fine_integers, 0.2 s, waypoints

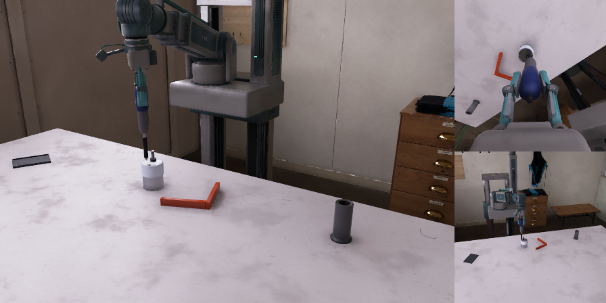R 560 135 253, 0 2 -100, -64 -77 -1, 34. Base. Camera 1387 972 515, -78 -53 -34, -56 83 0
56020,13458,25349,-29404,10567,107,3428,0,0,0

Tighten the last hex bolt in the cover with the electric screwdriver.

56020,13458,25149,-29403,10564,101,0,0,0,0
